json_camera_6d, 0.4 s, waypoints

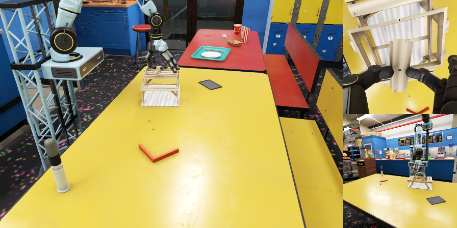R -77 -268 1570, 4 90 44, 95 10 -29, 24, tips 0 -25 158, 30 110 168, 0 22 160, -30 111 168. Base. Camera 729, -1 -87 -49
{"arm": {"position": [-0.077, -0.268, 1.570], "rotation": [0.301, -0.428, 0.852, 0.953, 0.102, -0.286], "gripper": 0.024, "thumb": [0.000, -0.025, 0.158], "index": [0.030, 0.110, 0.168], "middle": [0.000, 0.022, 0.160], "ring": [-0.030, 0.111, 0.168]}, "base": [0.000, 0.000, 0.000]}

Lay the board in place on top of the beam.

{"arm": {"position": [-0.064, -0.275, 1.602], "rotation": [0.058, -0.456, 0.888, 0.998, -0.009, -0.070], "gripper": 0.009, "thumb": [0.000, -0.023, 0.157], "index": [0.030, 0.111, 0.168], "middle": [0.000, 0.019, 0.159], "ring": [-0.030, 0.111, 0.167]}, "base": [0.000, 0.000, 0.000]}
